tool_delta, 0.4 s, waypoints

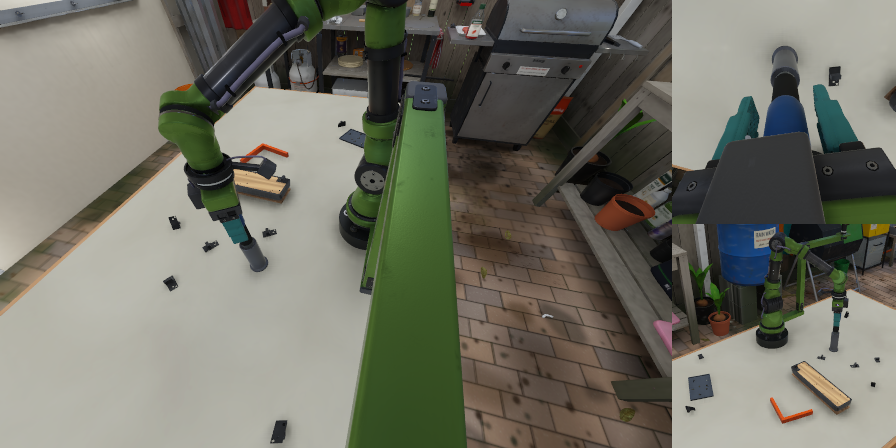R -207 368 288, -5 100 -2, -41 0 91, 57. Camera 540, 0 78 62, 100 0 0

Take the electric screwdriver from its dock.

R499500500500500501467
